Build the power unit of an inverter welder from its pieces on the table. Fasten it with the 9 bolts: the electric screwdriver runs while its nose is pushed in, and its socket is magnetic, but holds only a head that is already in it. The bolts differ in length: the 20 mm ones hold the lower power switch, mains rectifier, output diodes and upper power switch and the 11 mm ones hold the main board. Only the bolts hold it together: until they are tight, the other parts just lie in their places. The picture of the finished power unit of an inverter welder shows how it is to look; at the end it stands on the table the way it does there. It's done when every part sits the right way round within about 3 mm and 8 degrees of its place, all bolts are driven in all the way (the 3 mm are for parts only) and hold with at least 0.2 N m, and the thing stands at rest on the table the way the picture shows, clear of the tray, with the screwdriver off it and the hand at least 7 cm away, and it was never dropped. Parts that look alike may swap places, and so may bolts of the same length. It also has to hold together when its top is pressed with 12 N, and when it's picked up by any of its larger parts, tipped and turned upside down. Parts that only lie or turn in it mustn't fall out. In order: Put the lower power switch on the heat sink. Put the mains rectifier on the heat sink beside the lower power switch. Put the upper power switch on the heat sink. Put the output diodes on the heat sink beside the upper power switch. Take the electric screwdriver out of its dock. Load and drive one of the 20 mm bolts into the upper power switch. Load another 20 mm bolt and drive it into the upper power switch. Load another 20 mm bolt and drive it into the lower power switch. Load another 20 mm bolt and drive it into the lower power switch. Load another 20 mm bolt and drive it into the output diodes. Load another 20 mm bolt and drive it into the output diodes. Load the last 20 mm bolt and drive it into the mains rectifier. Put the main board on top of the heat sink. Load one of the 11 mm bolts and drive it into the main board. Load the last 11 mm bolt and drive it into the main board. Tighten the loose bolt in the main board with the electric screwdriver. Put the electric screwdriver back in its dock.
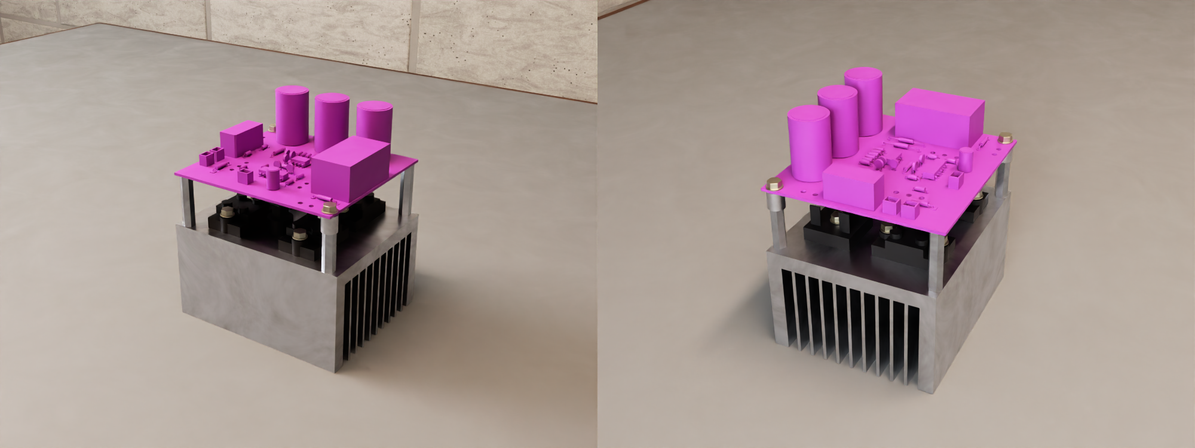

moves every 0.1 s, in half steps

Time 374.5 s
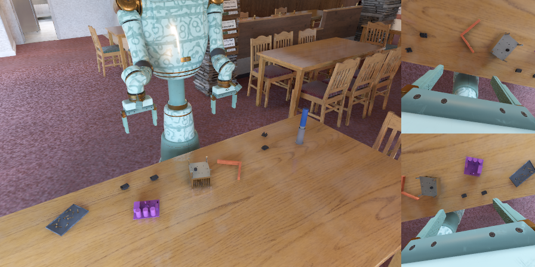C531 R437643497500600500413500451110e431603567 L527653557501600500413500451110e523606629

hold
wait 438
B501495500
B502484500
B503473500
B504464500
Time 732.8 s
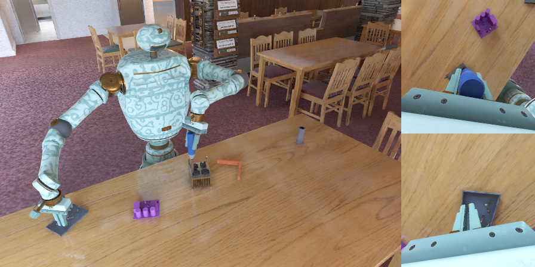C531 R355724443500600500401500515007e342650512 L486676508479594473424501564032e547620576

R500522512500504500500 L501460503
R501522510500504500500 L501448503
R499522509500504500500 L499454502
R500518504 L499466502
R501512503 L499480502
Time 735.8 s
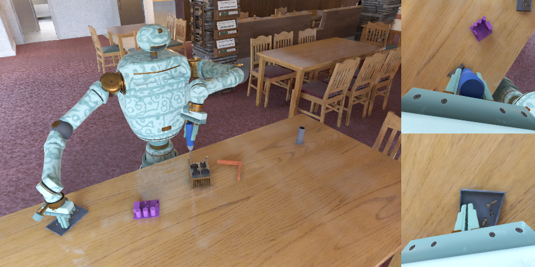C531 R355729445500600500402500518003e343652513 L484663508479594473423501564032e546613576

R508464507502502497500 L459454488
R523460516503506490500 L452446484499500502500
R542462524506512485500 L450446483
R565470535510518478500 L460454486
R583476545514524471500 L472466493
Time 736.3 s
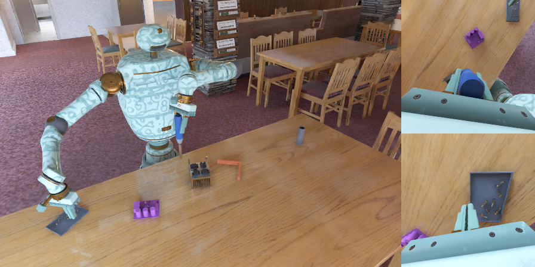C531 R365720451512599504405510528003e338648515 L473651503478594473424500565032e537605569

R591480550516526468500 L486480496
R596480550517526466500
R598480550517526466500 L499496502
R599480552519526467500
R599478552521526468500
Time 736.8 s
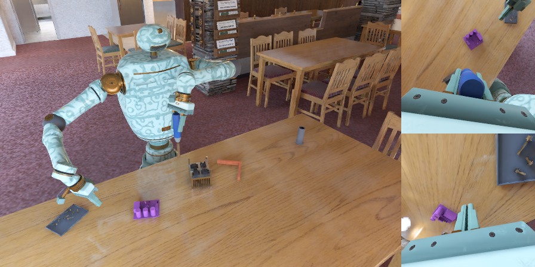C531 R390716464541591512420529552003e334647518 L472649503478594473424500564032e535603569

R599478552523524467500
R597478551525522468500
R596476550527522469500
R595476552527522469500
R594474549527522469500
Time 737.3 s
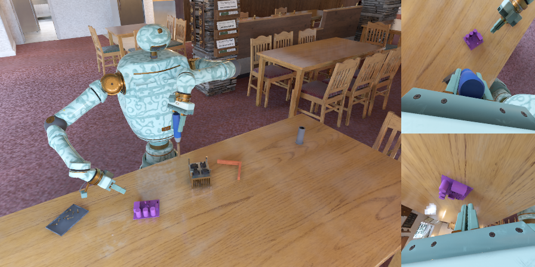C531 R415710477566573520441534573003e334650520 L472649503478594473424500564032e535603569

R594476549530520469500
R594474549530518469500
R596476550530518471500
R594474549532516472500
R591474550532512472500
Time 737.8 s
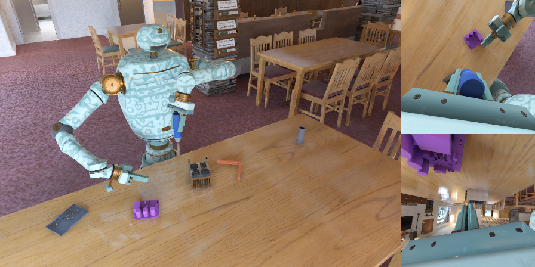C531 R439704489585547525461523589003e338659521 L472649503478594473424500564032e535603569

R589474549533510471500
R590474547535510472500
R590474547534510473500
R585476544529508477500
R577480539523508481500
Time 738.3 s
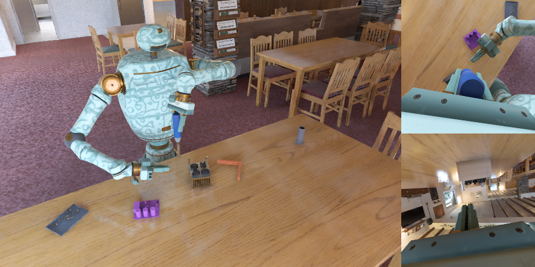C531 R460698500594521527471506596003e349672524 L472649503478594473424500564032e535603569

R567484532515506486500
R556490523509504492500
R540496514
R526498508
R513500505
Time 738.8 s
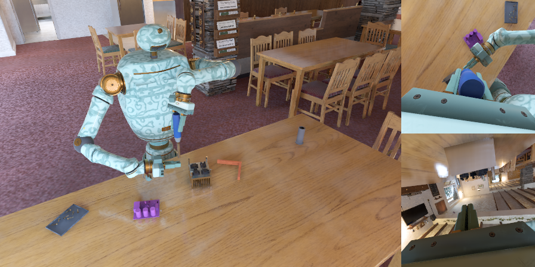C531 R474696505596512526474500597003e357678525 L472649503478594473424500564032e535603569

hold
hold
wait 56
L502502501
L503506502
L502514504
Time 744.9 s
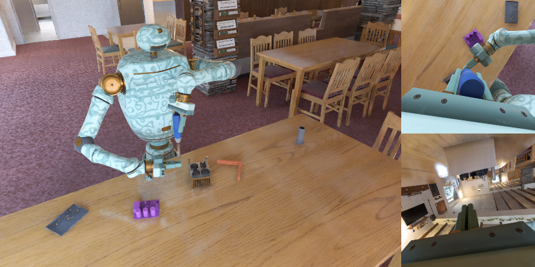C531 R474696505596512526474500597003e358678525 L472650503478594473424500564032e536604569

L501518505
L500518504
R499498502 L501516503
L502512501
L502508501
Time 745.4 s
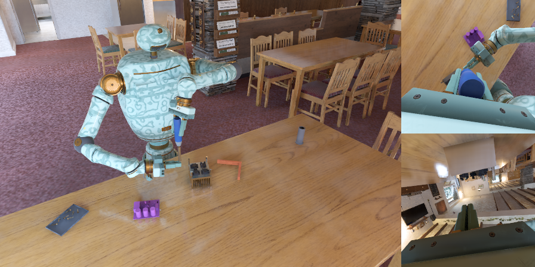C531 R474696505596512526474500597003e357678525 L472655504478594473424500565032e537607569

L502506501
L500506500
L500506500
hold
L501504503
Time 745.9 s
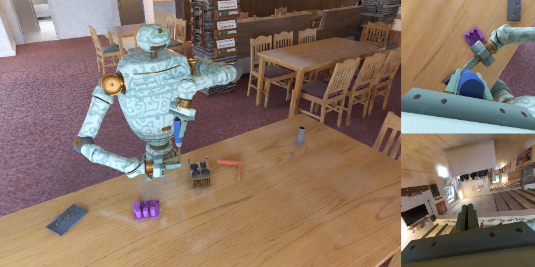C531 R474697505596513525474500597003e357678524 L472656504477594473424500565032e537608569

hold
hold
hold
R500494500 L500500500
L500496500
L499496502
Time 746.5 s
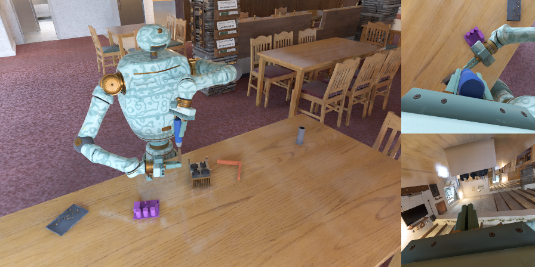C531 R474696505596513526474500597003e358678524 L473655504477594473424500565032e537607569

L499498502
hold
hold
hold
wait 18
R499498502500500500514
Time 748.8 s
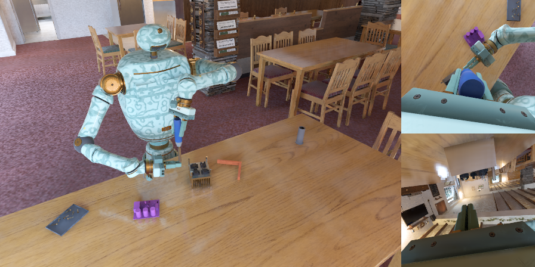C531 R474696505596512526474500597004e358678524 L473655504478594473424500565032e537607569

R499498502500500500510
hold
hold
R497500501 L501496503
R491498499 L502494504
R479496497 L507492504
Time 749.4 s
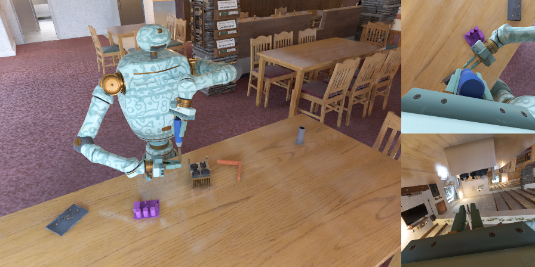C531 R473696505596512526474500597013e357678525 L473656504478594473424500564032e537607569

R467496493 L518492505
R454496487499500502500 L529496510
R441500482499500506500 L540504514
R429504475497500512500 L547508515
R419512468495500520500 L549508514
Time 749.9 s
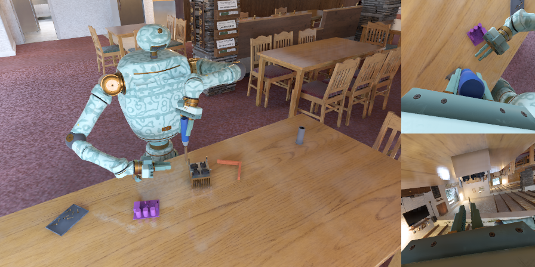C531 R460696501595517525475500597013e347672525 L481656506478594473424500565032e543609573

R414518462494500527500 L549508515
R412520461494498531500 L547510515
R407522461493498533500 L540514514
R405526461492500534500 L531518511
R403526460492500534500 L519522506
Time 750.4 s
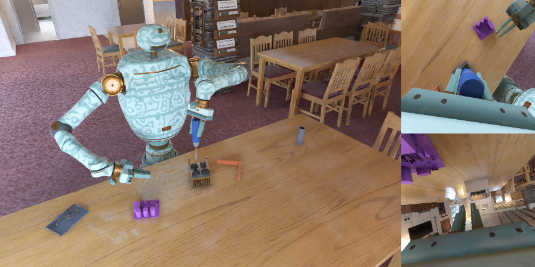C531 R437702491587544523475499597013e335656522 L492660509478594473424500564032e550612580

R406524460493500533500 L510526503
R407522458491500532500 L504526500
R404524459490500533500 L502526501
R404522459492500534500 L499522502
R405522457492500534500 L499514502
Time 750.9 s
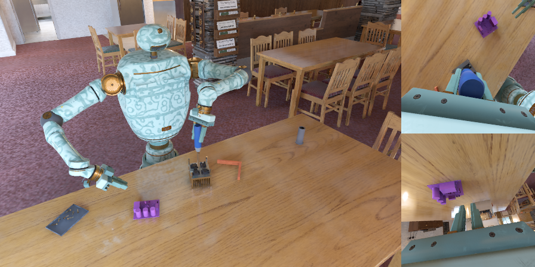C531 R411708480570569519475499597013e330644522 L494667509478594473424500564032e551617581

R405522457493500533500 L499506502
R402522458493502533500 L499502502
R402522458492502534500
R402518458490500533500
R402518458490500533500
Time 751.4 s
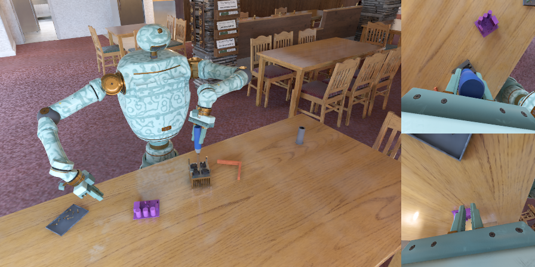C531 R386713468547587513477499597013e328640521 L493669509478594473424500564032e551618580

R402520458492500534500
R402520458492502534500
R402520458490502533500
R400518457490500533500
R401518459492500534500
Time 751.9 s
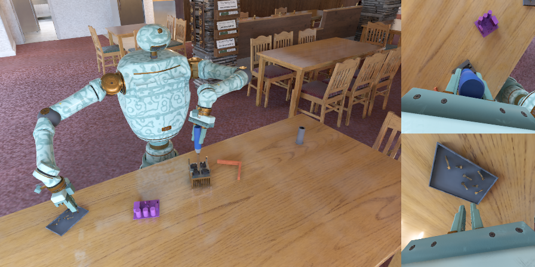C531 R360718457520598505478499598013e330640520 L493669509478594473424500565032e551618580

R405518461490500533500
R413518464491500532500
R427514467492502526500
R449510476495500518500
R468504484496500511500
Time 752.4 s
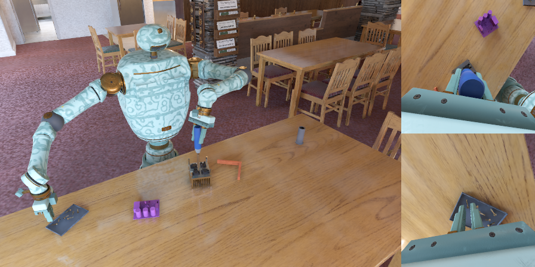C531 R339722448496600499479500598013e334644517 L493669509478594473424500564032e551618580

R488502493
R497500498498500503500
hold
hold
hold
hold
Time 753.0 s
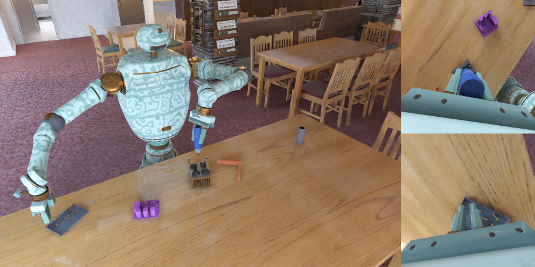C531 R337722447493600498479500598013e335645516 L493669509478594473424500565032e551618580

hold
hold
hold
hold
hold
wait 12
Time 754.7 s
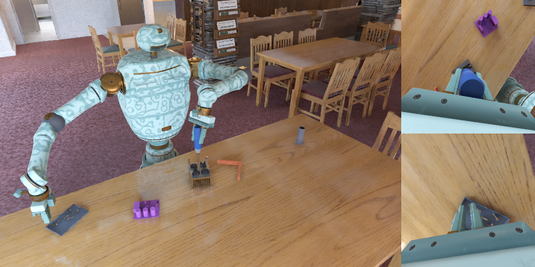C531 R337722447493600498479500598013e335645516 L493669509478594473424500565032e551618580

hold
hold
hold
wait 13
L502498501
L502500501
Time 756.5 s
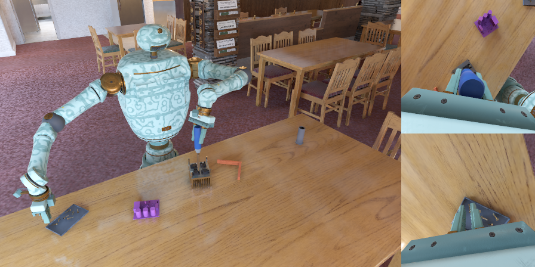C531 R337722447493600498479500598013e335645516 L494669509478594473424500565032e551618580

L501502503
L501502503
L501504503
L501506503
L499506502
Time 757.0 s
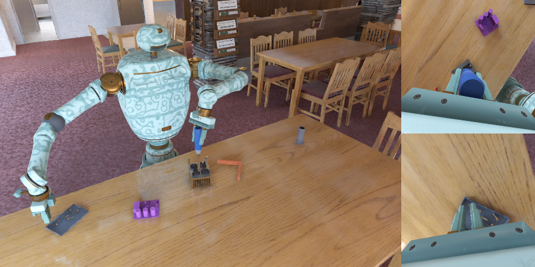C531 R337722447493600498479500598013e335645516 L494670510478594473424500564032e551619581

L500506500
L500506500
L501508503
L501508503
L499508502
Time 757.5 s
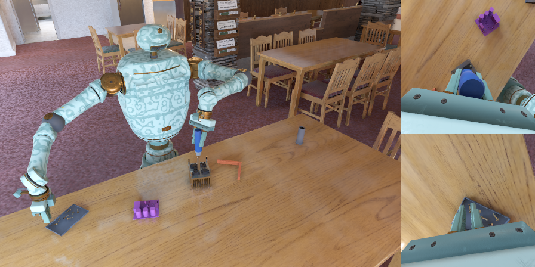C531 R337722447493600498479500598013e335645516 L494673510478594473424500565032e551620581

L499506502
L499504502
L499498502
hold
hold
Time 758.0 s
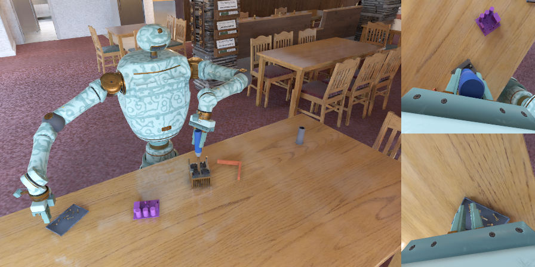C531 R337722447493600498479500598013e335645516 L494674510478594473424501564032e551621581

hold
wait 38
L502500501
L502504501
L501508503
L499508502
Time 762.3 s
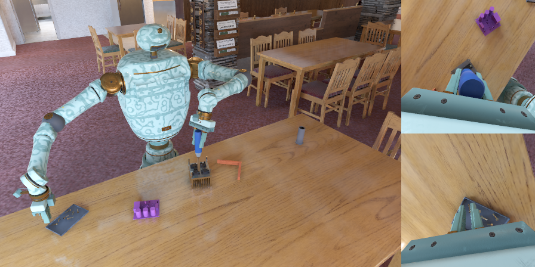C531 R337722447493600498479500598013e335645516 L494674510478594473424501565032e552621581

L500508500
L500508500
hold
L502510501
hold
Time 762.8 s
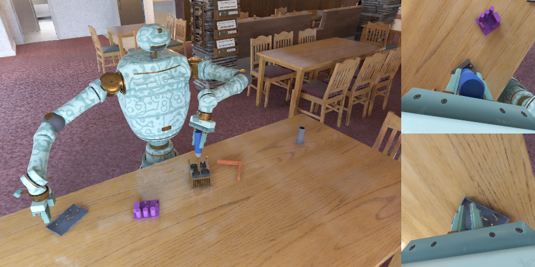C531 R337722447493600498479500598013e335645516 L494675510478594473424500565032e552622581

hold
L500508500
L500510500
hold
hold
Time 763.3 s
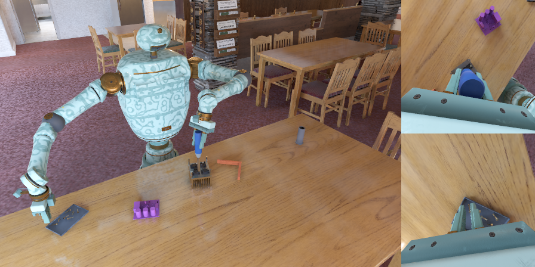C531 R337722447493600498479500598013e335645516 L494675510478594473424500565032e551622581

L500510500
hold
L499510502
hold
L502510501
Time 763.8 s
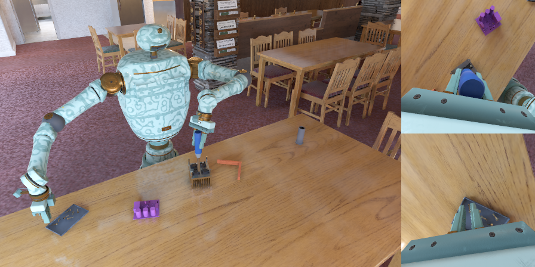C531 R337722447493600498479500598013e335645516 L494676510478594473424501564032e551622581

L502512501
hold
L500510500
L500510500
hold
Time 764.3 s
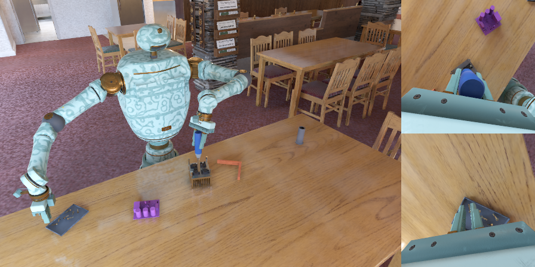C531 R337722447493600498479500598013e335645516 L494676510478594473424500565032e551622581

hold
L500512500
hold
hold
hold
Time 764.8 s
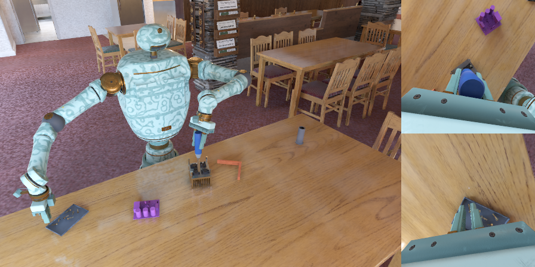C531 R337722447493600498479500598013e335645516 L494676510478594473424500565032e551622581

hold
hold
hold
L502510501
hold
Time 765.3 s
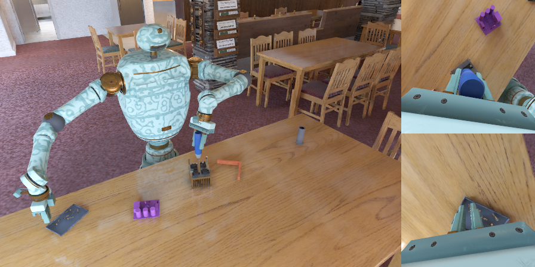C531 R337722447493600498479500598013e335645516 L494676510478594473424500565032e551623581

L500512500
hold
hold
L502510501
hold
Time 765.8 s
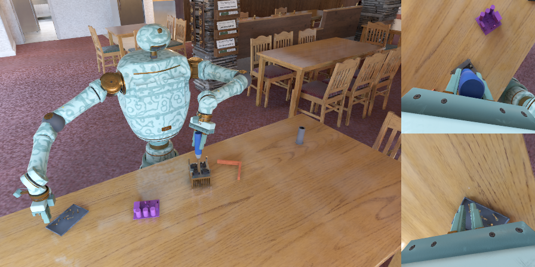C531 R337722447493600498479500598013e335645516 L494677510478594473424500565032e551623581

hold
L500510500
L499512502
hold
hold
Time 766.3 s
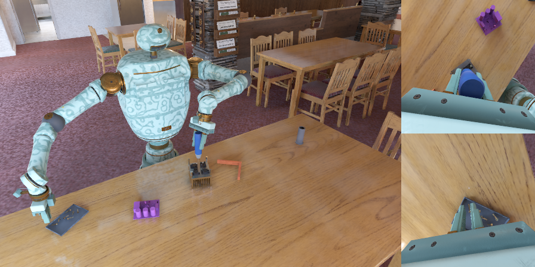C531 R337722447493600498479500598013e335645516 L494677510478594473423501564032e552623581

hold
hold
hold
Le498532499
hold
hold
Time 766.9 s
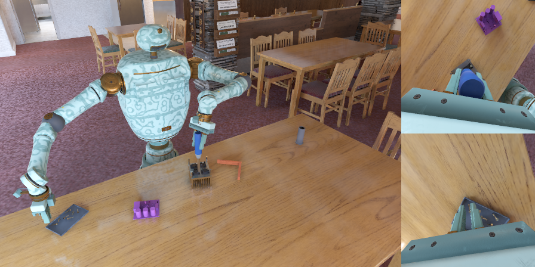C531 R337722447493600498479500598013e334645516 L494677510478594473424501564032e551626581

hold
hold
L500512500
hold
hold
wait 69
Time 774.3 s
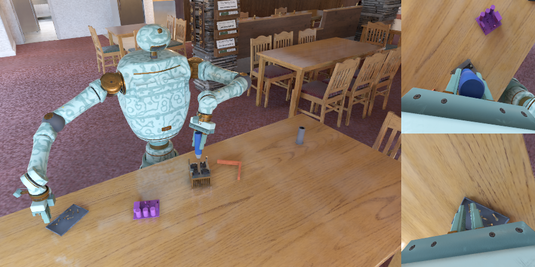C531 R337722447493600498479500598013e334645516 L494677510478594473424501564032e551626581

hold
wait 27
R502502501500500500497 L500508500
R504506500501502498500 L500502500
R508514502501504494500 L500488500
R510520503501506491500 L499474502
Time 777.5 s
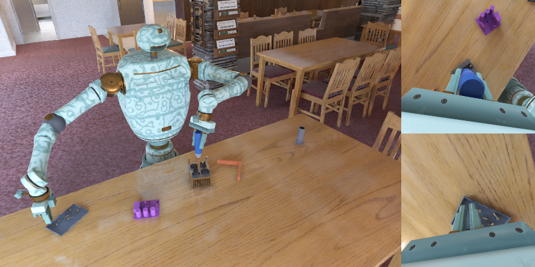C531 R338724447496600499481500598009e335645516 L494675509478594473424500565032e551625581

R511524504501506491500 L499460502
R510524503501506494500 L501448503
R507524504500504496500 L501454503
R503518502 L500468500
R500512500 L500480500
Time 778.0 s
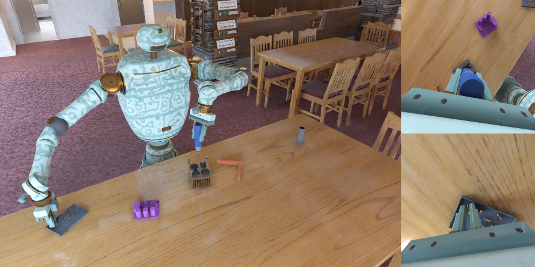C531 R340730448500600499484501599009e337649516 L494665510478594473424500564032e551619581

R499506502
R499502502
R499500502
R500500500
R500500500500500500491
hold
